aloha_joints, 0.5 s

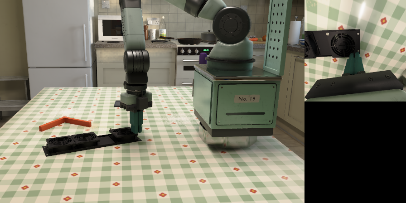R joints 24 57 34 135 78 -28 160, 315 6 43, 0 0 -100, -88 -48 0, 5. Camera 362 1009 400, -10 -96 -25, -100 10 1
[0.424, 0.989, 0.590, 2.349, 1.369, -0.497, 2.794, 0.05]

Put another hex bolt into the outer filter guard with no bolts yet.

[0.425, 0.989, 0.590, 2.347, 1.373, -0.496, 2.797, 0.17]
